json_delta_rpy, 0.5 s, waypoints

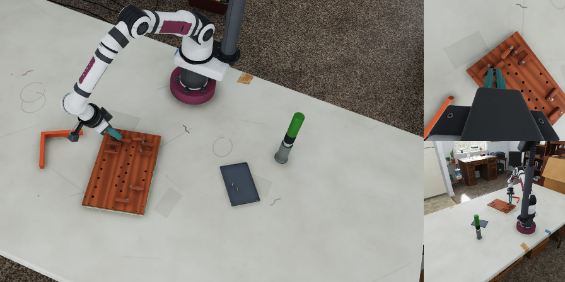R 350 -124 56, -35 29 -89, 49 87 9, 5. Camera 1062 356 1255, -56 -13 -82, -37 92 11

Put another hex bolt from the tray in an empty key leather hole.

{"arm": {"position": {"x": -0.5, "y": -2.3, "z": -3.9}, "rotation": {"roll": -4.3, "pitch": 1.8, "yaw": -9.1}, "grip": 0.00}}
